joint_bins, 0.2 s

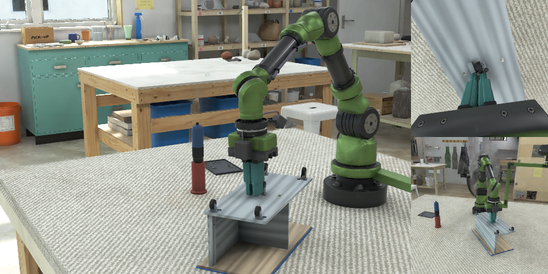R joints -9 28 12 91 -26 76 -24, 421 142 140, -5 1 -100, -41 91 3, 6. Camera 1086 1149 540, -46 -85 -23, -88 48 -2

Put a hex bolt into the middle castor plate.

129 127 128 130 128 127 128 0
